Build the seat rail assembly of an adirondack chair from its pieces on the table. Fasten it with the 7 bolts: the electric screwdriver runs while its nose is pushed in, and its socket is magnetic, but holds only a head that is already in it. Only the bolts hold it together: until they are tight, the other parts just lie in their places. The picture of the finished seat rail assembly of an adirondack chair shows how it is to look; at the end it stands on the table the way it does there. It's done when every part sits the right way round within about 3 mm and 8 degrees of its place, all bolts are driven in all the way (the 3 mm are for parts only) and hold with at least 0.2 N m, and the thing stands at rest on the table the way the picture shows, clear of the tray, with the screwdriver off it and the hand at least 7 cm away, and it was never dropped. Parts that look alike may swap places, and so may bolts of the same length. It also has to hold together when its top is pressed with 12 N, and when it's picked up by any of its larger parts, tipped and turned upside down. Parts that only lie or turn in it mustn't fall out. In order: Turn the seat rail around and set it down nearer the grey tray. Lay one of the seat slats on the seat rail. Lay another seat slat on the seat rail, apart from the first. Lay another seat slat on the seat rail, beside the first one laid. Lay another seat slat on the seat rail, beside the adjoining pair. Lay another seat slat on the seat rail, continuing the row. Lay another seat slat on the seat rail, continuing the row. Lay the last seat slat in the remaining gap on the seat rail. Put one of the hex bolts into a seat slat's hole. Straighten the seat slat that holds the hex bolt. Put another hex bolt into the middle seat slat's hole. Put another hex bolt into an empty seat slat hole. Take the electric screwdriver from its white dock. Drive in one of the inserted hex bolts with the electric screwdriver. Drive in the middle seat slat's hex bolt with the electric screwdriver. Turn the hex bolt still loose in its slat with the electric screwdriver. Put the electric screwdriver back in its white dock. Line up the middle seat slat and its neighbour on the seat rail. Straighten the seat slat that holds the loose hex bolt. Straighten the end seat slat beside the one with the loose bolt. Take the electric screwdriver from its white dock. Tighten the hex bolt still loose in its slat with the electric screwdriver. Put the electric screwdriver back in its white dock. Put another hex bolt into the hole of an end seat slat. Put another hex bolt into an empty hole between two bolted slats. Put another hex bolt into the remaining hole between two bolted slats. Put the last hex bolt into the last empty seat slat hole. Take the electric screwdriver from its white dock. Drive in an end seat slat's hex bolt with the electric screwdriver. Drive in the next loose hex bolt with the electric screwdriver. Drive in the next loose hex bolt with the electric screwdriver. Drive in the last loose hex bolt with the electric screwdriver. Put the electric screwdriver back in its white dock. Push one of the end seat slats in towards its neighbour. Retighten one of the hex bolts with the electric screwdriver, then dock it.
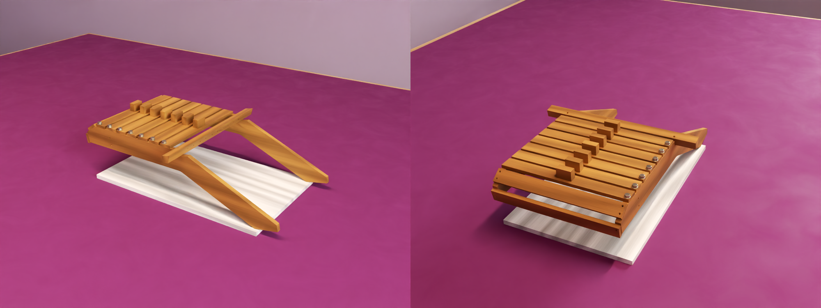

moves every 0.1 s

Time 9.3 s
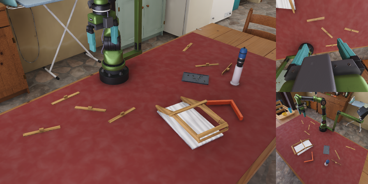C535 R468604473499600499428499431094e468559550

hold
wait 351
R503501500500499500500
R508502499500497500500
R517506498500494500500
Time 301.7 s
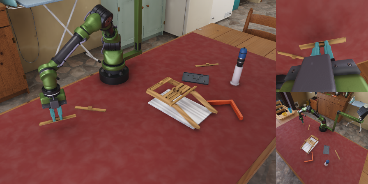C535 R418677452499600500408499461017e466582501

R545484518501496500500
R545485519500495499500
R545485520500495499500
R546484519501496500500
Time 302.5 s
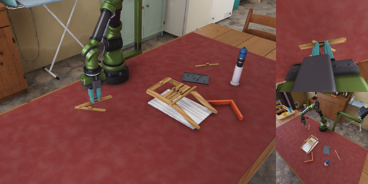C535 R458664467499600500414499449017e479564529

R547487516500496499500
R549488516501496500500
R550488517501496500500
R549489518500496500500
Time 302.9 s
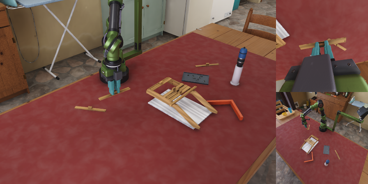C535 R479658474499600499417499444017e477561541

R548490518500495499500
R548492517500495499500
R549494517501496500500
R549497518501496500500
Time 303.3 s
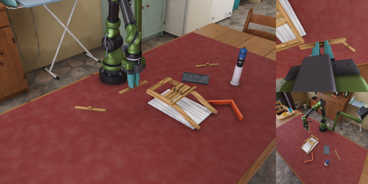C535 R500655481499600499421499438017e477560545

R548499519500495499500
R548500519500495499500
R549501519500496500500
R549505518500496500500
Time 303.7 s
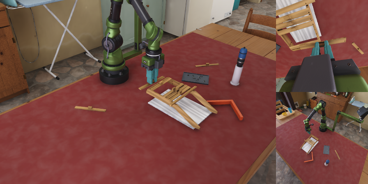C535 R518654488499600499425499434017e482560546

R547508517500496499500e525506499
R540511515500496499500
R532513512500497500500
R522511508500498500500
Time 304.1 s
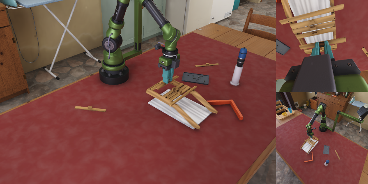C535 R538659496499600499429499429017e492563545

R513508506500498499500
R506504503
R502502501
hold
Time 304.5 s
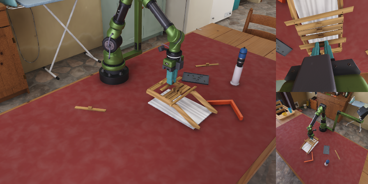C535 R542661497500600499431499428017e494564545

hold
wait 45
R499501500
R499504501
R498508501
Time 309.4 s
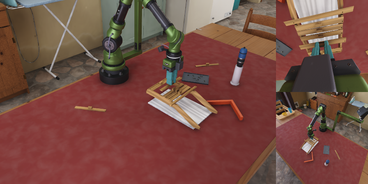C535 R541662497500600499431500428017e494564545

R498512501
R497514501
R498513501
R500510501
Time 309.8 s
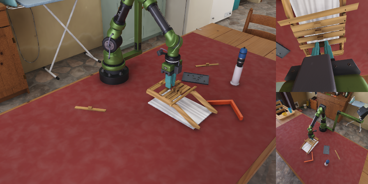C535 R540667498500600499431500428017e496565544

R500506501
R500503501
hold
hold
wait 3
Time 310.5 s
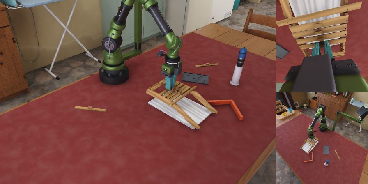C535 R540669498500600499431500428017e497565543

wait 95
R500500500500500500509
hold
hold
hold
hold
hold
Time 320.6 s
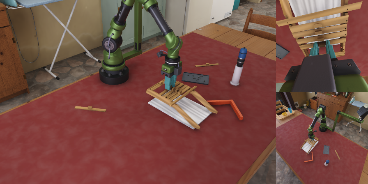C535 R540669498500600499431500428026e497565543

R500499500
R500496500
R498491499500503500500
R495486499500508500500
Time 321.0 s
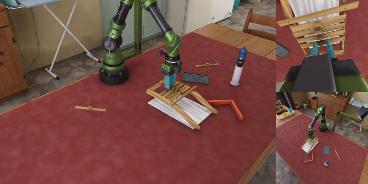C535 R540666498500600499428500430026e496565544

R490483498500515500500
R483482497500522500500
R477484496500530500500
R473487495500536500500
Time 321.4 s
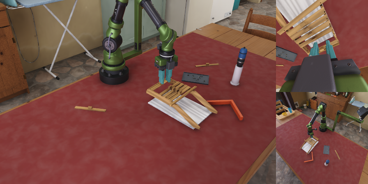C535 R532659496500600499408500461026e489562546

R470491495501538500506
R468494495500539500500
R467498495500540500500
R467500494500540500500
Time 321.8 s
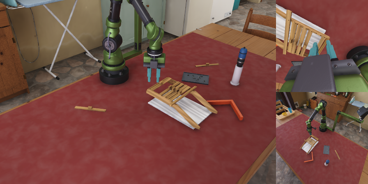C535 R518657494501600499402501518032e480560548

R467503493500539501500
R467506494500539501500
R468507494500539500500
R469507494500540500500
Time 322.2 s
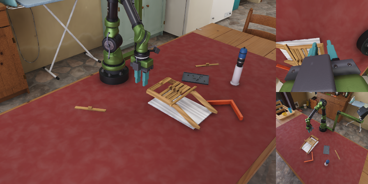C535 R506659492500600499423501564032e474559549

R469508495500540500500
R467510495500539500500
R467511495500539500500
R469510496500539501500
